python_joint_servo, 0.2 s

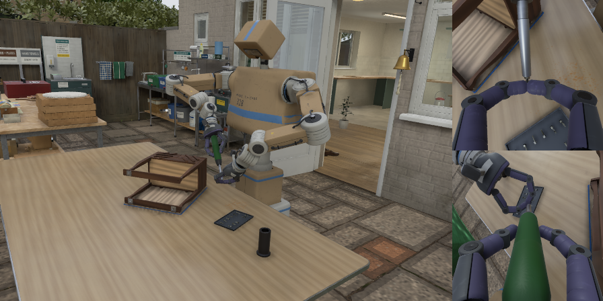R joints 88 20 -109 125 -26 -34 -128, 308 54 226, 24 71 -66, 59 -65 -49, 23, tips 0 -19 145, 0 20 147. L joints 62 53 -88 103 -41 11 118, 344 155 123, 0 -70 -71, -97 18 -18, 0, tips 0 6 129, 0 -7 130. Torso joints 554. Base. Camera 1124 1257 654, -56 -78 -28, -82 57 4
right.servo_j([1.529, 0.345, -1.904, 2.189, -0.449, -0.592, -2.237])
right.gripper.move(0.023)
right.move_thumb(0.000, -0.019, 0.145)
right.move_index(0.000, 0.020, 0.147)
left.servo_j([1.082, 0.922, -1.534, 1.795, -0.720, 0.198, 2.067])
left.gripper.move(0.000)
left.move_thumb(0.000, 0.006, 0.129)
left.move_index(0.000, -0.007, 0.130)
torso.move(0.554)
base.move(0.000, 0.000, 0.000)

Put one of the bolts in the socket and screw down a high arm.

right.servo_j([1.505, 0.357, -1.886, 2.194, -0.452, -0.606, -2.105])
right.gripper.move(0.008)
right.move_thumb(0.000, 0.009, 0.130)
right.move_index(0.000, -0.019, 0.126)
left.servo_j([1.084, 0.920, -1.532, 1.799, -0.723, 0.195, 2.072])
left.move_thumb(0.000, -0.004, 0.122)
left.move_index(0.000, 0.010, 0.118)
